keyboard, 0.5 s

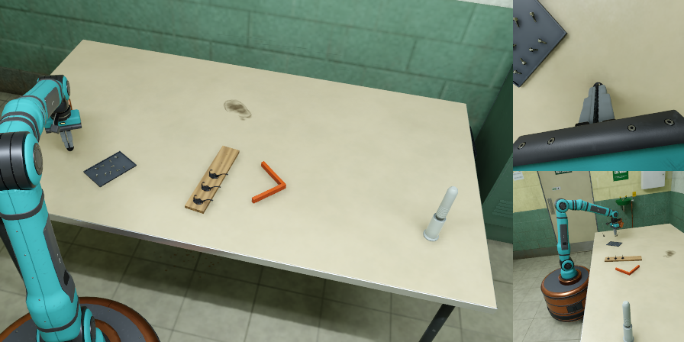R -577 1141 1241, -1 100 -1, -95 -1 -32, 4. Base. Camera 1199, 4 71 71, 100 -5 0

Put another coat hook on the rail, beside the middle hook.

> d99 r1 s4 e25 z2
